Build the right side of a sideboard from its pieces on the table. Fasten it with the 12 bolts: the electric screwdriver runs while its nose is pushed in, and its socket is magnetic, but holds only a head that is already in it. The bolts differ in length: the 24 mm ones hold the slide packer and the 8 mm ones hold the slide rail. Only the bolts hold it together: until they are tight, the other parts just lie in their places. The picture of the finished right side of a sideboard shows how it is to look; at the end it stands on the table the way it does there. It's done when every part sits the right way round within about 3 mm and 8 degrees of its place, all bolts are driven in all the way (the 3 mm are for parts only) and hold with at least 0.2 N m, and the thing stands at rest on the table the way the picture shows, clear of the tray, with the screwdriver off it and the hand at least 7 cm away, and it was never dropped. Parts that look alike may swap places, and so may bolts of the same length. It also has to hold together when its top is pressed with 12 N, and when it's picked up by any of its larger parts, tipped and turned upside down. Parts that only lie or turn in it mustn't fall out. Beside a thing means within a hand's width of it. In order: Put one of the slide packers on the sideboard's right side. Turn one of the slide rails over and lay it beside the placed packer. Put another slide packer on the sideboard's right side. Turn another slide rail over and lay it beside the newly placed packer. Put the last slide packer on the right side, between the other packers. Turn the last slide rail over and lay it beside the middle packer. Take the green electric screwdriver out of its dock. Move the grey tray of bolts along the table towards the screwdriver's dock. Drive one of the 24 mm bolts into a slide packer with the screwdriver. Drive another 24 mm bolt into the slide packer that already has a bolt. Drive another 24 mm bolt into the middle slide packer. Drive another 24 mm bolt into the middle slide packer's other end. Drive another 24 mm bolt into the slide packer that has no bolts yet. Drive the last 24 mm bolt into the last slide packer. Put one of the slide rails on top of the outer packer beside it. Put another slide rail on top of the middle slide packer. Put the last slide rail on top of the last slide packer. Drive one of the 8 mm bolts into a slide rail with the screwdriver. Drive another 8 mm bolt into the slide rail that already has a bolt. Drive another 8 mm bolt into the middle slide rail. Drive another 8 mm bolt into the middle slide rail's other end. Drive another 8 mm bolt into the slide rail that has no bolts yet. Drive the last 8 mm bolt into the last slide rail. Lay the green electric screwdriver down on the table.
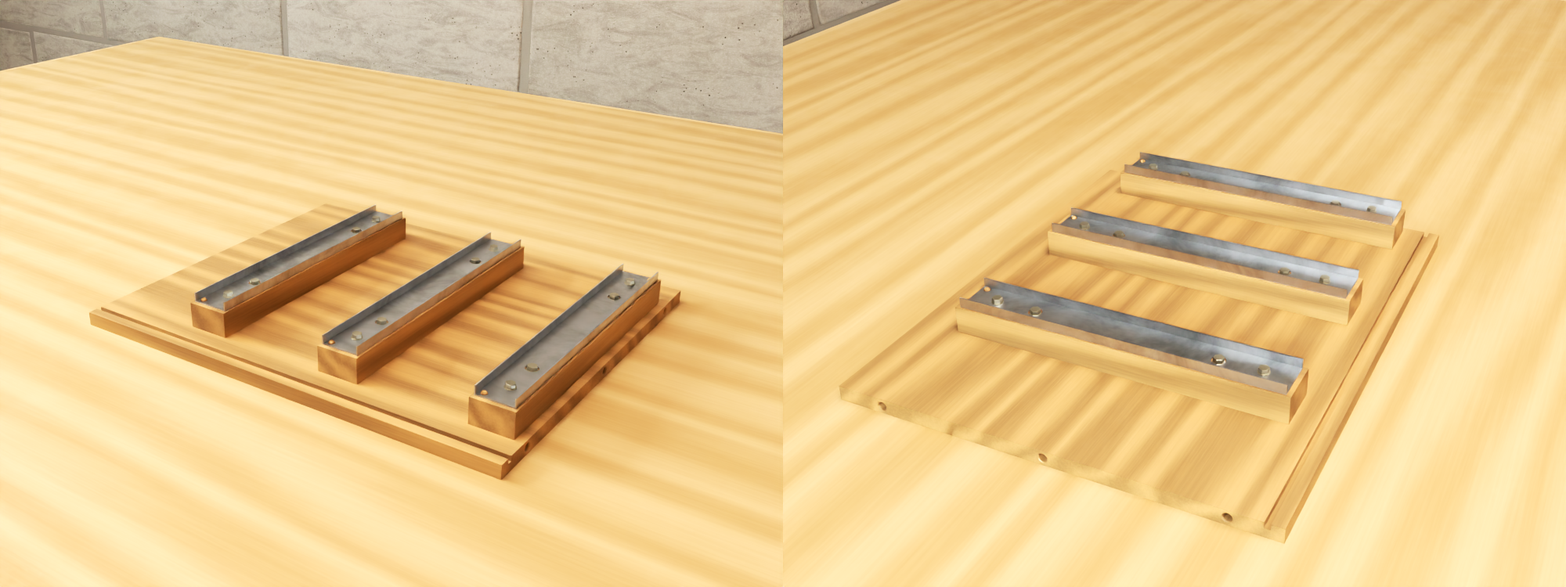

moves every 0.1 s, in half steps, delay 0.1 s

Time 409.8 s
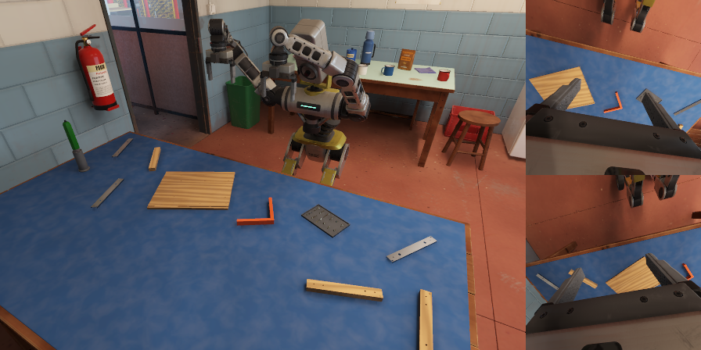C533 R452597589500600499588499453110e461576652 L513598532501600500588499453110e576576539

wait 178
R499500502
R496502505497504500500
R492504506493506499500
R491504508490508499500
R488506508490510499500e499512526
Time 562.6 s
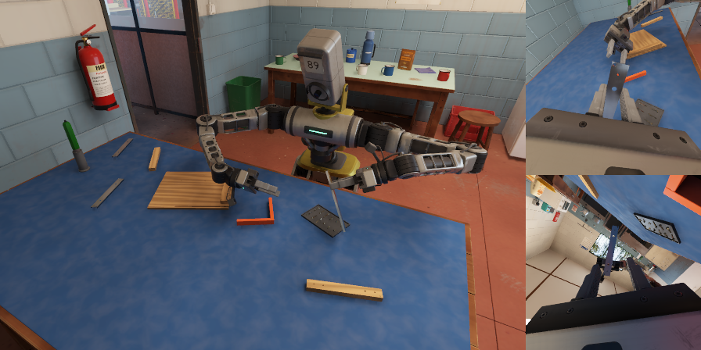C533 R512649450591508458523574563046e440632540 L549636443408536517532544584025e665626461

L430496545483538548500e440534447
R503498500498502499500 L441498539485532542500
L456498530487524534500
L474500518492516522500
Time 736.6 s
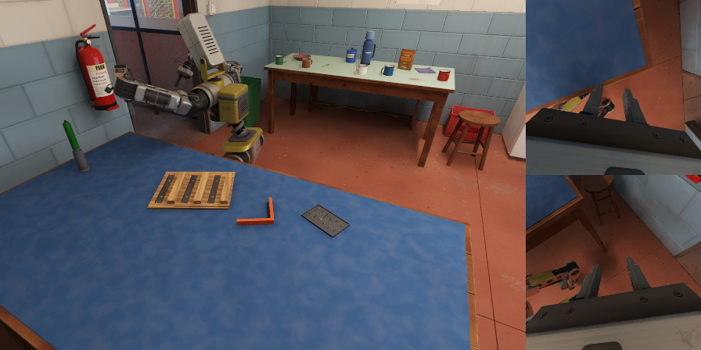C533 R355647731452576456432500574044e445631778 L324649624499600500452500588035e356596559

R475498471500490500500 L511500465500490500500 B537502555
R494498492 L506498490 B530501545
R511498512500504500500 L497498513498504499500 B519500529
R524500534499510502500 L486500535498510499500
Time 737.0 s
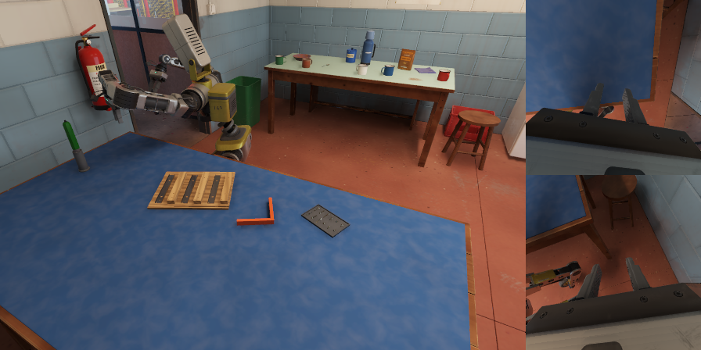C533 R322647712464576446417500556044e399632778 L317650601500600500433499574035e362599544

R529500543499514502500 L481498547500512500500
R527498536500512500500 L485498542502510501500
R514500520 L491500523500506500500
R505502507500502500500 L495502509
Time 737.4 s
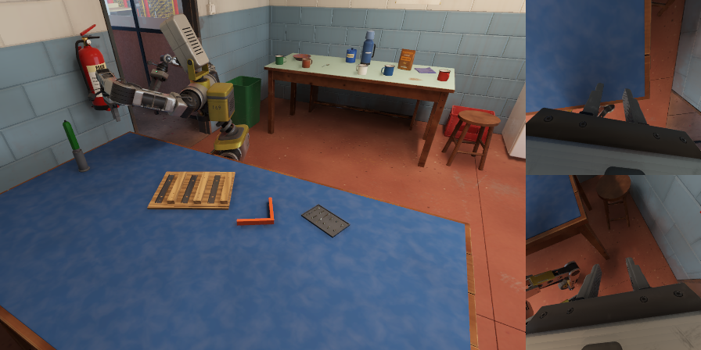C533 R325647718460576449421500562044e405631781 L313649608500600500437500578035e356597550

R502500504 L497500503500502500500
hold
R500500500
hold
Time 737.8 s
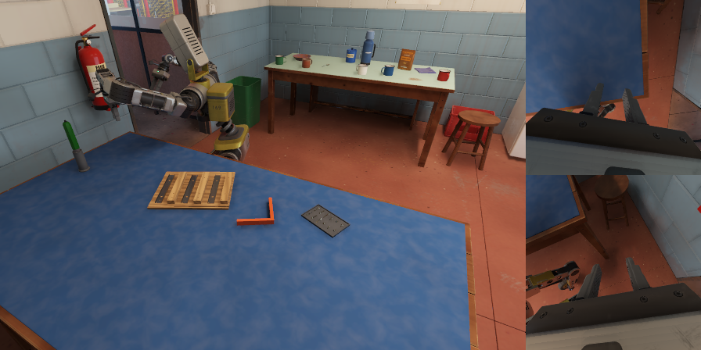C533 R326647720460576449422500562044e407631781 L312650609500600500439500579035e355596551

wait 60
R500498500 L500498500
R500488500e500488500 L500488500e500488500
R500474500e500472500 L500472500e500472500
R500460500e500458500 L500460500e500458500
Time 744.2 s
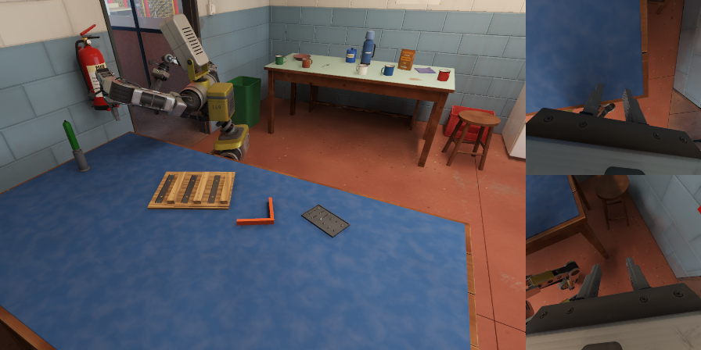C533 R326646720460576449422500562044e407630781 L312648609500600500438500579035e355595551

R500452500e500450500 L500452500e500450500
R500444500e502442501 L500444500e500442500
R500438500e502436501 L500438500e498436499
R500434500e500434500 L500436500e497434497
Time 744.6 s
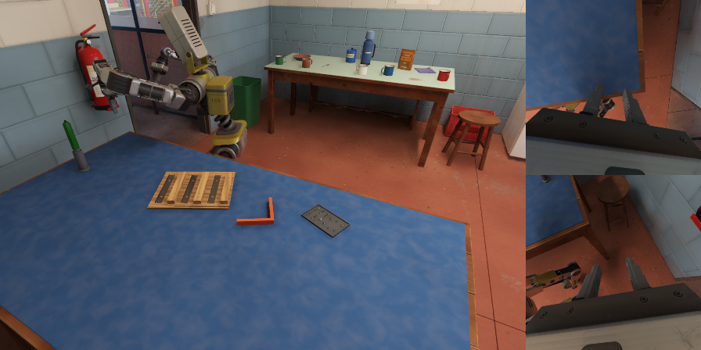C533 R326634719460576449422500562044e407615781 L312636609500600500438500579035e356581552

R500436500e500438500 L500438500e494434495
R500444500e500444500 L500442500e491436492
R500452500e502452501 L500452500e489442491
R500464500e502462501 L500464500e488454490
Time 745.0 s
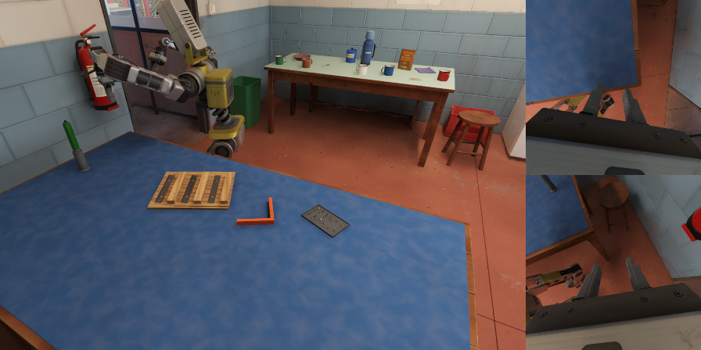C533 R326620719460576449422500562044e407603781 L312623609500600500438500579035e357569553

R500478500 L500478500e488468490
R500490500e500490500 L500490500e489482491
hold
hold
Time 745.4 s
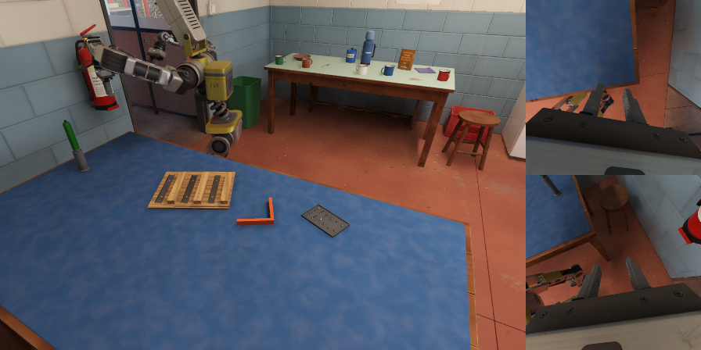C533 R326616719460576449422500562044e407599781 L312618609500600500439500579035e355565552

hold
R500498500
hold
hold
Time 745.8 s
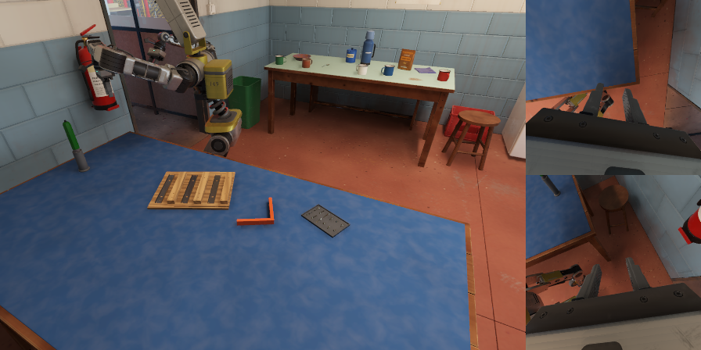C533 R326616720460576449422500562044e407600781 L312618609500600500438500579035e355565551

L500500500
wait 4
L498498496500500500505
L494498479500496500500
L487496457500492500500
L478492434500488500500
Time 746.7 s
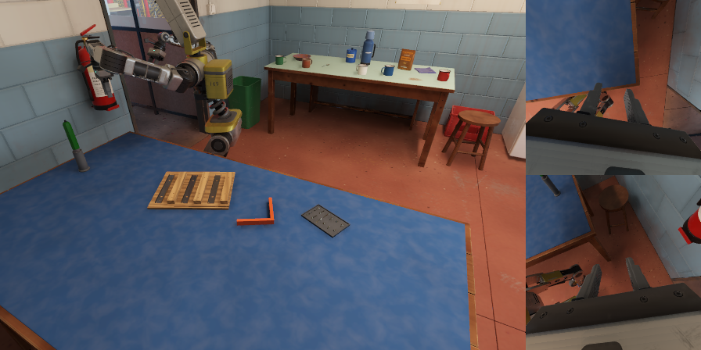C533 R326616720460576449422500562044e407600781 L311618606500600500437500578040e356566550

L472490416500484500504
L471492407500484500500
L471492407500484500504
L472490410497484500500e520508480
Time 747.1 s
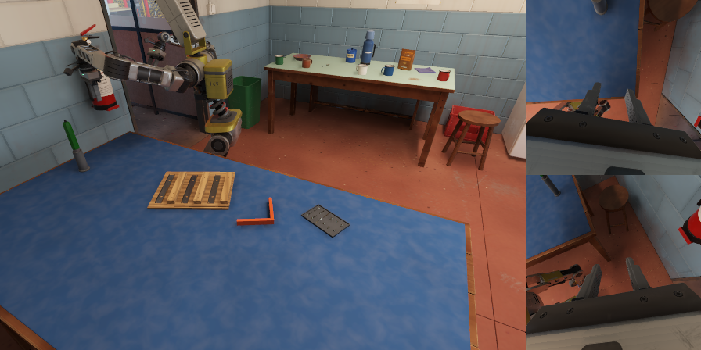C533 R326616719460576449422500562044e407600781 L305616588500600501429500570048e361570544

L472490413497484500504
L472490410499484502500
L470490409500484500504
L471490407498484499500
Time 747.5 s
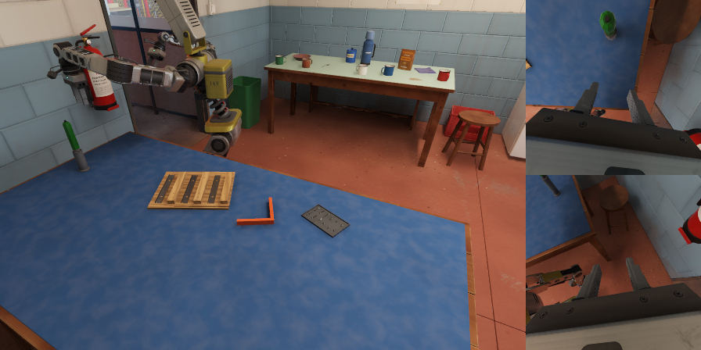C533 R326616719460576449422500562044e407599781 L298614565500600500419500559056e364573540

L470492412497484500504
L472496413499484502500
L474506425499486502500
L485524459499492502500e496502502
